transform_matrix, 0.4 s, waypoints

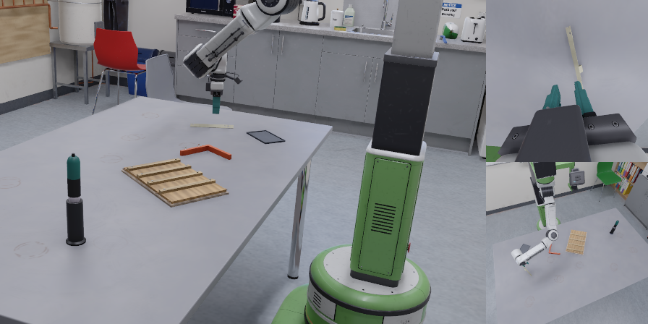R 670 -393 86, 0 0 -100, 35 -94 0, 30. Base. Camera -178 1715 682, 30 -89 -34, -94 -34 7
matrix: 0.935 0.354 -0.004 0.670 0.354 -0.935 -0.002 -0.393 -0.004 0.001 -1.000 0.086; gripper: 0.030
base: 0.000 0.000 0.000

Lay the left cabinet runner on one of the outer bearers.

matrix: 0.906 0.424 -0.003 0.656 0.424 -0.906 -0.007 -0.423 -0.006 0.005 -1.000 0.044
